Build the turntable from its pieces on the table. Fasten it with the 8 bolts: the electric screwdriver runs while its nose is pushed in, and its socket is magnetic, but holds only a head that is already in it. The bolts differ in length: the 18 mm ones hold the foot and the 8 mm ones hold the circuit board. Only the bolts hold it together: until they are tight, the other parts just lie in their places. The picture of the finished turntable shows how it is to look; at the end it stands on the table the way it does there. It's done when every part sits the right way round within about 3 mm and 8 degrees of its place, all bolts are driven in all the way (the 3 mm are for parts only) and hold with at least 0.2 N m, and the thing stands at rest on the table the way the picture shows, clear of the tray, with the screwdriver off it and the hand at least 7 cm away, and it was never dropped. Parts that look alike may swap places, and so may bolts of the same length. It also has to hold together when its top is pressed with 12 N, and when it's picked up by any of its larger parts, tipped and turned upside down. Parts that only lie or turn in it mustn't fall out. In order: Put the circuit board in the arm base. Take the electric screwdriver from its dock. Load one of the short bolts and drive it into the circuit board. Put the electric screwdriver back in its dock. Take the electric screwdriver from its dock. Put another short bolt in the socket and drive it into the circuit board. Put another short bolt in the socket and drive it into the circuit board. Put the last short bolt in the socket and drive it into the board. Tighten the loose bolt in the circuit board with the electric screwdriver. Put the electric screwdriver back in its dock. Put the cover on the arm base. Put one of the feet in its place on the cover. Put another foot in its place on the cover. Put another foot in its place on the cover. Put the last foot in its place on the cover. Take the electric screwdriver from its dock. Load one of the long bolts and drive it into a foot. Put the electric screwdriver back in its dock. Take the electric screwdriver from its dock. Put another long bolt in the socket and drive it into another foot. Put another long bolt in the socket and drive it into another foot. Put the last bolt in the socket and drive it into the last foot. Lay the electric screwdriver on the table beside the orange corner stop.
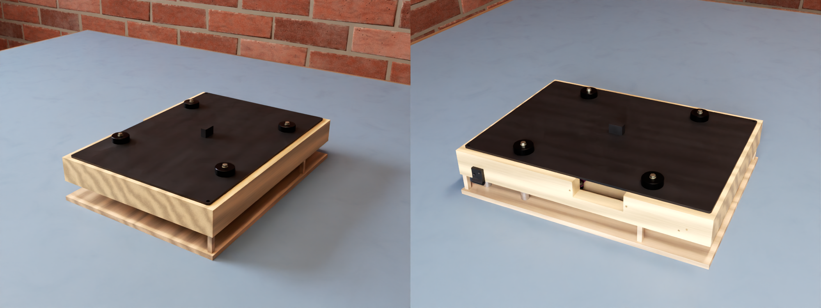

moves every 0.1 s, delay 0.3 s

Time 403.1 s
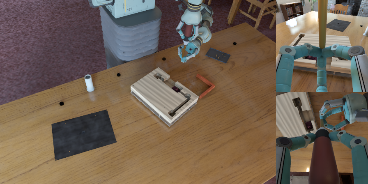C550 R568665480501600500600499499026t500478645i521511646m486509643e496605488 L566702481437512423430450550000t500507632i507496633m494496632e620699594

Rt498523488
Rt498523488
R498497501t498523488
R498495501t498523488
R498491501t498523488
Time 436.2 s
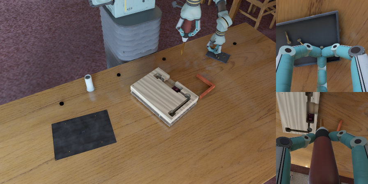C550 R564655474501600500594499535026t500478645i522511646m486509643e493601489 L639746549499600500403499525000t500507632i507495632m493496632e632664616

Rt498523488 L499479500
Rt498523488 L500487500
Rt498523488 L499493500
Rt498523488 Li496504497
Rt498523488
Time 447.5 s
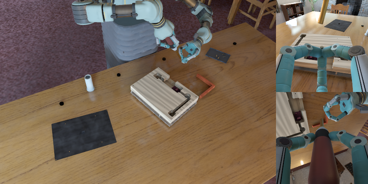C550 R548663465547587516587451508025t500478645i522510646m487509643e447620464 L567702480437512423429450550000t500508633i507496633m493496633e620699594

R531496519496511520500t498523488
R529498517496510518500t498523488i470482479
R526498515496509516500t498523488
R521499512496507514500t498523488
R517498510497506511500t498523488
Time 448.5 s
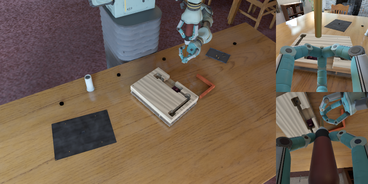C550 R569661476504600500599496487025t500478645i522511646m486509643e494604487 L567702480437512423429450550000t500508633i507496633m493496633e620699594

Rt498523488
Rt498523488
R498498501t498523488
Rt498523488
Rt498523488
Rt498523488
Rt498523488
Rt498523488
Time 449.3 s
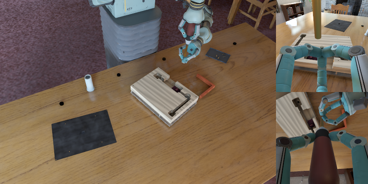C550 R570661477501600499599499485025t500478645i522511646m486509643e498604490 L567702480437512423429450550000t500508633i507496633m493496633e620699594

Rt498523488
Rt498523488
Rt498523488
Rt498523488
Rt498523488
Rt498523488
Rt498523488
Rt498523488
Rt498523487m525485481
Rt498523487
Rt498523488
Rt498523488
Rt498523488
Rt498523488
R497500503500498500500t498523488
R497503506500494499500t498523488
R497505507500492499500t498523488
R497506506500492499500t498523488
R498506504500495500500t498523488
R498505503t498523488
R498504502t498523488
Rt498523488
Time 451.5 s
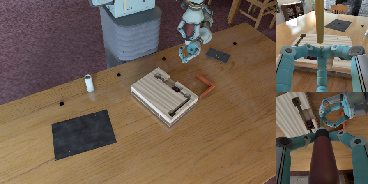C550 R570663478502600499600498491025t500478645i522511646m486509643e497604489 L567702480437512423429450550000t500508633i507496633m493496633e620699594

Rt498523488
Rt498523488
Rt498523488
Rt498523488
Rt498523488
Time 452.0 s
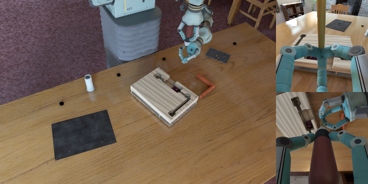C550 R569665479502600499600498494025t500478645i522511646m486509643e497605488 L567702480437512423429450550000t500508633i507496633m493496633e620699594

Rt498523488
Rt498523488
Rt498523488
Rt498523488
Rt498523488
Rt498523488
Rt498523488
Rt498523488
R497497501t498523488
Rt498523488
Rt498523488
Rt498523487
Rt498523487
Rt498523488
Rt498523488
Rt498523488
Rt498523487
Rt498523487
Rt498523488
Rt498523488
Rt498523488
Rt498523487
Rt498523487
Rt498523488
R498500501t498523488
R498501501t498523488
Rt498523488
Rt498523487
Rt498523487
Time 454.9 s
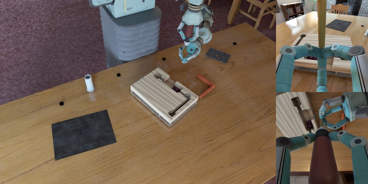C550 R569665479502600499600498494025t500478645i522511646m486509643e497605488 L567702480437512423429450550000t500508633i507496633m493496633e620699594

Rt498523488
R498495501t498523488
R498493502t498523488
R498489502t498523488
R498486501t498523488 Lm505503496
R498483500t498523488 Lt500495497i495503496m506503496
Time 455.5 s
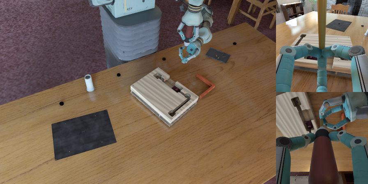C550 R569666479502600499600498494025t500478645i522511646m486509643e497605488 L567702480437512423429450550000t500508633i506496633m493496633e620699594

R498481500t498523488 Li494504495m507504495
R498482501t498523488 Lt500494496i493504494m508504494
R498484501t498523488 Li493505494
R498489501t498523488
Rt498523488
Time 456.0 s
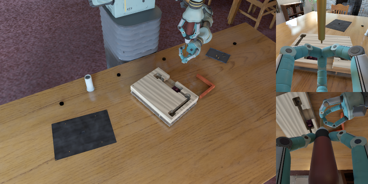C550 R569660479502600499600498494025t500478645i522511646m486509643e497603490 L567702480437512423429450550000t500507633i506496633m493496633e620699594

Rt498523488
Rt498523488
Rt498523488
Rt498523488
Rt498523488
Rt498523488
Rt498523488
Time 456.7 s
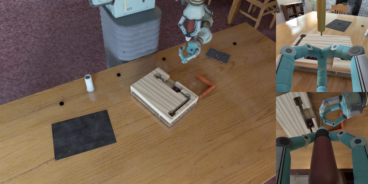C550 R569657479502600499600498494025t500478645i522511646m486509643e498602491 L567702480437512423429450550000t500507633i506496633m493496633e620699594

Rt498523488
Rt498523488
Rt498523488
Rt498523488
Rt498523488i470482479
Rt498523487
Rt498523488
Rt498523488
Rt498523488
Rt498523488
R498496501t498523488 L500497502501501499500t500495497i494504495m507504495
R498494500500499500500t498523488 L503495504504501497500t500500498i499502497m503501497
R497495499500498500500t498523488 L508492508508501493500t500506499i505498499m496497499
R496501496500496500500t498523488 L513489513512500490500t500516501i515492500m487492500
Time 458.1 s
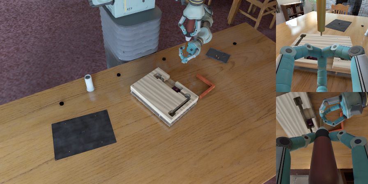C550 R569657479502600499600498494025t500478645i522511646m486509643e498602491 L567702480437512423429450550000t500507633i506496633m493496633e620699594

R494509494500495500500t498523488 L517486517515500488500t500507501i507496501m494496501
R493516491500493500500t498523488 L520485519517500486500t500511501i511494501m489494501
R492520489500492500500t498523488 L521484520518500485500t500507499
R492523487500491500500t498523488 L521484521519500484500t500507500
R491525485500491499500t498523487 L521484522519500484500t500503500i503498500m497498500
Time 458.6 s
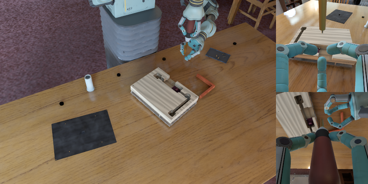C550 R569658477502600499600498498025t500478645i522511646m486509643e497602491 L572700484439528426424452544020t500518633i516491632m485491633e626688595

R490527485500490499500t498523487 L521485522519500484500
R489528484500489499500t498523488 L521485522519500484500
R490529484500489500500t498523488 L521485521519500484500
R490528484500489500500t498523488 L521485521519500484500
R491527486500490500500t498523488 L521486521519500484500
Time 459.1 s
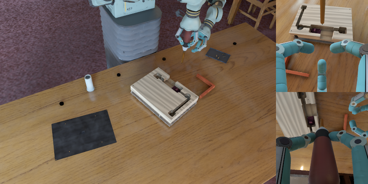C550 R566669472502600500599498511025t500478645i522511646m486509643e494607485 L581695492448558437415459533034t500525633i522488633m479488633e633670596

R491524487500491500500t498523488 L521486521519500484500
R492522488500491500500t498523488 L521486521519500484500
R492520489500492500500t498523488 L521485521519500484500
R493519490500492500500t498523487 L521486520519500484500
R493517492500493500500t498523487 L520486520519500485500
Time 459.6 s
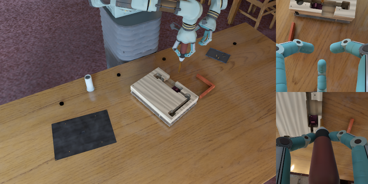C550 R563681465502600500597498525025t500478645i522511646m486509643e492614479 L591691501463582456407471524034t500525633i522487633m478487633e634658593

R493515492500494500500t498523488 L520486520519500485500
R494513494500495500500t498523488 L518486519518500486500
R495512495t498523488 L516487517516500487500
R497511498t498523488 L514490514514500488500
R497509499t498523488 L512492512512500490500
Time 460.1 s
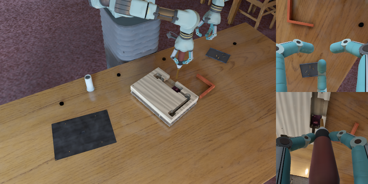C550 R561689461501600500594498535025t500478645i522511646m486509643e490619476 L601687510482596479403486518034t500525633i522487633m478487633e634646587

R498507501t498523487 L509494510509500492500
R498505501t498523487 L506494509507500494500
R499503501t498523488 L503495507
Rt498523488
R499499501t498523488 L499498502501500499500
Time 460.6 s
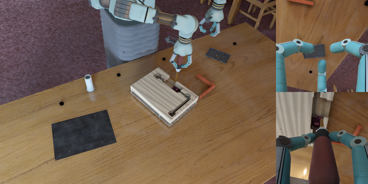C550 R560693460501600500593499537025t500478645i522511646m486509643e490622475 L607684515496600496402497517034t500525633i522487633m478487633e633638582

Rt498523488
R498498501500499500500t498523487
Rt498523487
Rt498523488
Rt498523488
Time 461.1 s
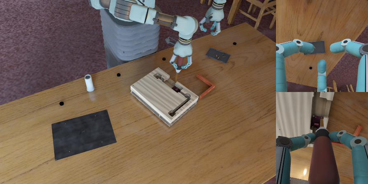C550 R561695460501600500593499537025t500478645i522511646m486509643e490623475 L608683517499600500401499517034t500525633i522487633m478487633e633636582

Rt498523488
Rt498523488
Rt498523487
Rt498523487
Rt498523488
Rt498523488
Rt498523488
Rt498523488
Rt498523487i471482479
Rt498523487
Rt498523488
Rt498523488
Rt498523488
Rt498523487
Rt498523487
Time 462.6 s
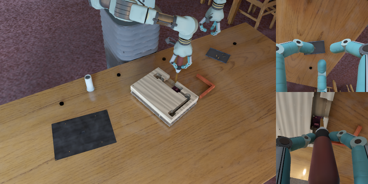C550 R560695460501600500593499538025t500478645i522511646m486509643e490623475 L608683517499600500401499517034t500525633i522487633m478487633e633636582

Rt498523487
Rt498523488
Rt498523488
Rt498523488
Rt498523488
Rt498523487
Rt498523487
Rt498523488
Rt498523488
Rt498523488
Rt498523488
Rt498523487
Rt498523487
Rt498523488
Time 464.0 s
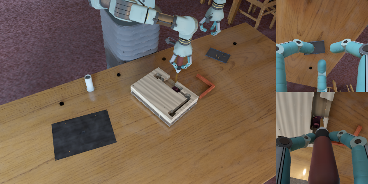C550 R560695460501600500593499538025t500478645i522511646m486509643e490623475 L608683517499600500401499517034t500525633i522487633m478487633e633636582

R498499501t498523488
R498501501t498523488
R498504501t498523488
R498505500t498523487
R498506500t498523487
R498505500t498523488
R498506501t498523488
R498505502t498523488
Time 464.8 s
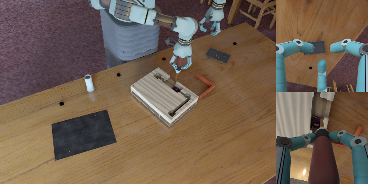C550 R560696460501600500592499538025t500478645i522511646m486509643e490624475 L608683517499600500401499517034t500525633i522487633m478487633e633636582

R498504502t498523488
R499503502t498523487
R498502502t498523487 L499498501
R498502502t498523488
R498502501t498523488
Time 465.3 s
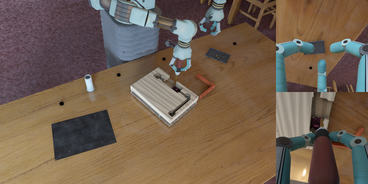C550 R560700460501600500593499538025t500478645i522511646m486509643e490626474 L608683517499600500401499517034t500525633i522487633m478487633e633636582

R499502500t498523488
R499502500t498523488
R499502501t498523487
R498498501t498523487
Rt498523487
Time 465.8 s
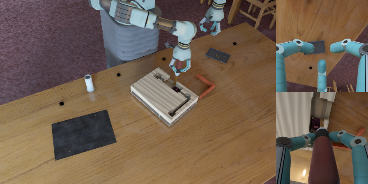C550 R560701460501600501593499538025t500478645i522511646m486509643e490627474 L608683517499600500401499517034t500525633i522487633m478487633e633636582

Rt498523488
Rt498523488
Rt498523488
Rt498523488
Rt498523488
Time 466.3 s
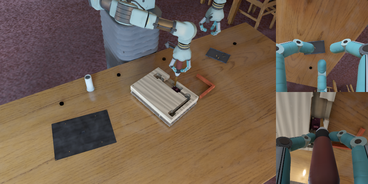C550 R561702460501600500593499538025t500478645i522511645m486509643e491627474 L608683517499600500401499517034t500525633i522487633m478487633e633636582

Rt498523488
Rt498523487
Rt498523487
Rt498523488
Rt498523488
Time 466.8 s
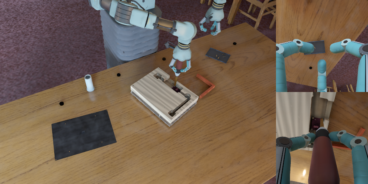C550 R560702460501600500593499538025t500478645i522511645m486509643e490627474 L608683517499600500401499517034t500525633i522487633m478487633e633636582

Rt498523488
Rt498523488
Rt498523488
Rt498523487
Rt498523487
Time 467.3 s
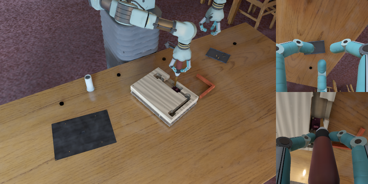C550 R560702460501600500593499538025t500478645i522511645m486509643e490627474 L608683517499600500401499517034t500525633i522487633m478487633e633636582

Rt498523488
Rt498523488
Rt498523488
Rt498523488
Rt498523488
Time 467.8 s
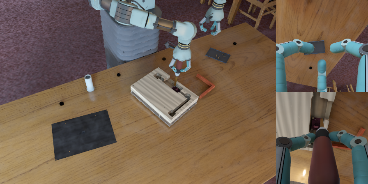C550 R560702460501600500593499538025t500478645i522511645m486509643e490627474 L608683517499600500401499517034t500525633i522487633m478487633e633636582

Rt498523487
Rt498523487
Rt498523488
Rt498523488
Rt498523488
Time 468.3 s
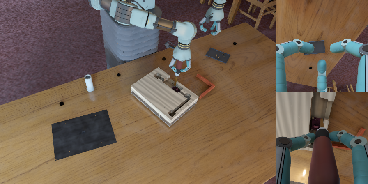C550 R560702460501600500593499538025t500478645i522511645m486509643e490627474 L608683517499600500401499517034t500525633i522487633m478487633e633636582

Rt498523488
Rt498523488
Rt498523488
Rt498523488
Rt498523488
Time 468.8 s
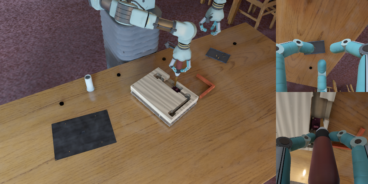C550 R560702460501600500593499538025t500478645i522511645m486509643e490627474 L608683517499600500401499517034t500525633i522487633m478487633e633636582

Rt498523488
Rt498523488
Rt498523488
Rt498523488
Rt498523488
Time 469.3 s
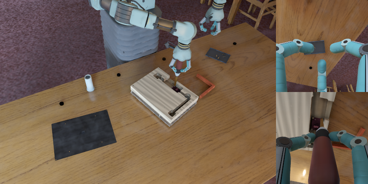C550 R560702460501600500593499538025t500478645i522511645m486509643e490627474 L608683517499600500401499517034t500525633i522487633m478487633e633636582

Rt498523488
Rt498523488
Rt498523488
R498499500t498523488
Rt498523488
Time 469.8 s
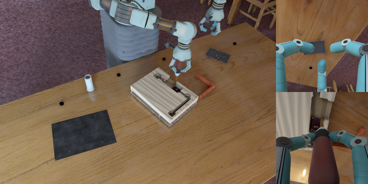C550 R560702460501600500593499538025t500478645i522511645m486509643e490627474 L608683517499600500401499517034t500525633i522487633m478487633e633636582

Rt498523488
R498499500t498523488
Rt498523488
Rt498523488
Rt498523488
